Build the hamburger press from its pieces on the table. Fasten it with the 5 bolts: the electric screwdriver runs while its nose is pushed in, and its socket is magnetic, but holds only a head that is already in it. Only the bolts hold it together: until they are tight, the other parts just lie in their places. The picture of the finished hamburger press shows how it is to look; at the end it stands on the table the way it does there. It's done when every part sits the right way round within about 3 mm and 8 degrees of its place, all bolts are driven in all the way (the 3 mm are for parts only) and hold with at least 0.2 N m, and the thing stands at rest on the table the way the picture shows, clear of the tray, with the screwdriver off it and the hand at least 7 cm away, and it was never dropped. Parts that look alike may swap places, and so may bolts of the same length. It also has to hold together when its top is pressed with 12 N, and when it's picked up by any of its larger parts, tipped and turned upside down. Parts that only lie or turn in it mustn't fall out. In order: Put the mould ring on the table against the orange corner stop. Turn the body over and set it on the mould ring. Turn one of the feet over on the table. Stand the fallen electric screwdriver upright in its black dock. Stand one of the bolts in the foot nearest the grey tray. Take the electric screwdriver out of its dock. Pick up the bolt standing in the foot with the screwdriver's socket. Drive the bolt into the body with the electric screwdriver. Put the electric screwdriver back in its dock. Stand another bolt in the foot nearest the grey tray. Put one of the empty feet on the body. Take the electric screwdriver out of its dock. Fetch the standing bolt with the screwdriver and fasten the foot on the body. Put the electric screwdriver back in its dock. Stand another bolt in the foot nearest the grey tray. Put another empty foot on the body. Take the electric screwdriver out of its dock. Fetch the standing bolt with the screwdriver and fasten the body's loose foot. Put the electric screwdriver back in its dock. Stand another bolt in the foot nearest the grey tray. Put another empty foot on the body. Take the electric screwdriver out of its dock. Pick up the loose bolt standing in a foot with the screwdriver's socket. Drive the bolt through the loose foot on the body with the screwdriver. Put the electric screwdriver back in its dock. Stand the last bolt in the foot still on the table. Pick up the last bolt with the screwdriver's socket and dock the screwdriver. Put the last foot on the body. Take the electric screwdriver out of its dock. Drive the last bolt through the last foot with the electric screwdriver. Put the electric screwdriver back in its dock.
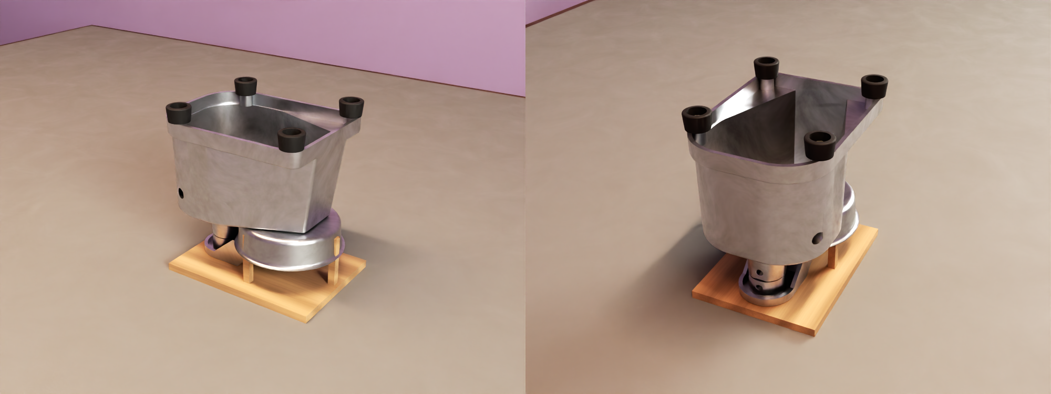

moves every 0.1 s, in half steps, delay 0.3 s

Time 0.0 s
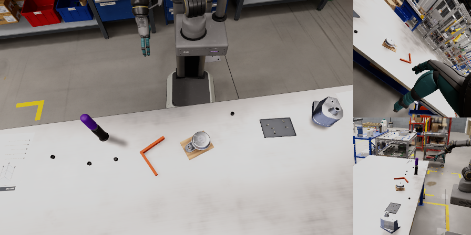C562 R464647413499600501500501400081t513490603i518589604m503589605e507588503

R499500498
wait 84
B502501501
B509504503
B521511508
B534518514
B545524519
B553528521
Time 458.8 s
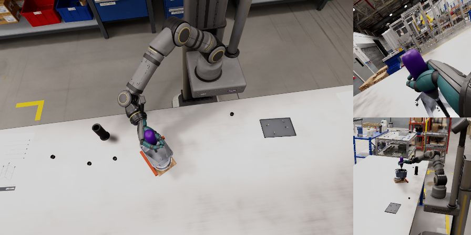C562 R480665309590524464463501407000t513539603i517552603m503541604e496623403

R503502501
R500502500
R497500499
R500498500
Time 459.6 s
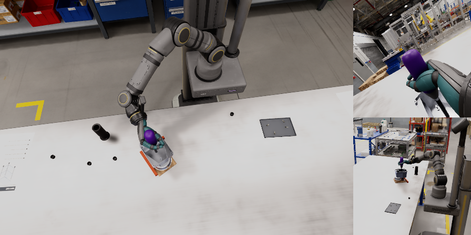C562 R480666310590524464463501407000t513539603i517552603m503541604e496623403

hold
Rm501498499
R500500500
R500504500
R500508500
R500510500497500499500
R499512498
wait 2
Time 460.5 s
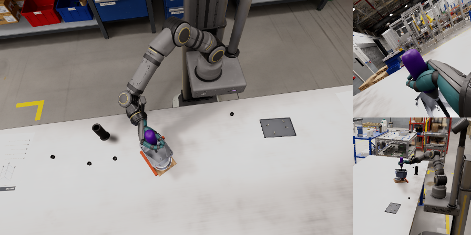C562 R480666310590524464463501407000t513539603i517552603m504541604e496623403

hold
R502504499502500499500
R502498499
R502496499
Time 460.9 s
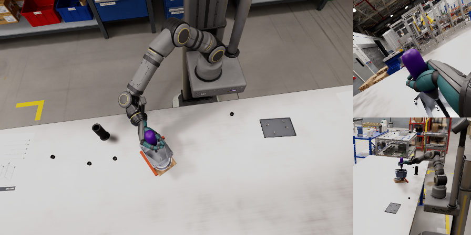C562 R480667309590524464463500407000t514539603i517552603m504541604e496624403

hold
hold
R500500500
hold
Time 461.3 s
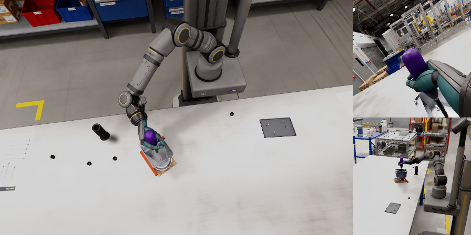C562 R480666309590524464463500407000t514539603i517552603m504541604e496623403

Rt497504499
hold
hold
Ri500499500
Rt498505498
hold
hold
R500498500
R502494499503500501500
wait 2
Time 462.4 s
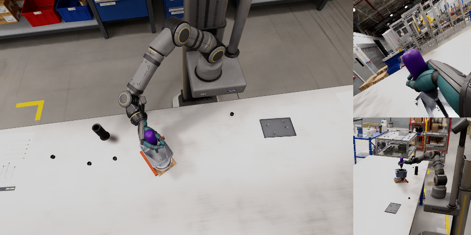C562 R480666310590524464463501407000t513539603i517553604m504541604e496623403

hold
R500496500
hold
hold
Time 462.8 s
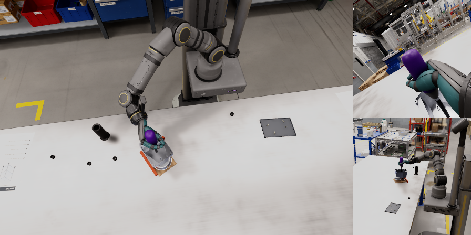C562 R481666310590524464463502407000t513539603i517553604m504541604e497623403

hold
hold
hold
hold
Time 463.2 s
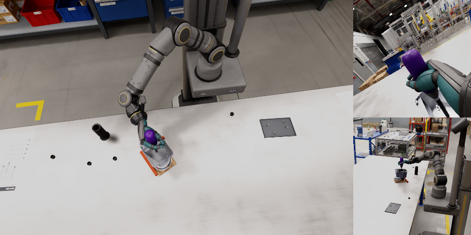C562 R481665310590524464463502407000t513539603i517553604m504541604e497623403

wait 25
Rt499504499
hold
hold
hold
hold
Rt499505498
hold
hold
hold
hold
hold
hold
hold
hold
hold
hold
R500498500498500501500
R496498500497500499500
hold
hold
hold
hold
R500500500
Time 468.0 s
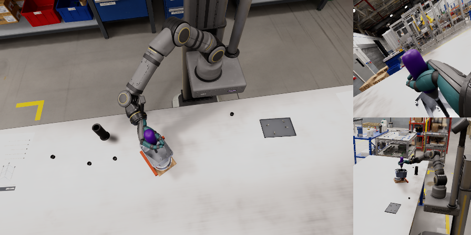C562 R480665310590523464463501407000t513539603i517553604m504541604e496623403

hold
R501502502
R501502502
R500502500
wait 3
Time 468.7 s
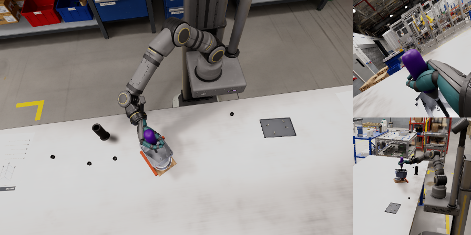C562 R480666310590523464463501407000t513539603i517553604m504541604e496624403

hold
R500500500
hold
R499502498
hold
R499502498
R500502500
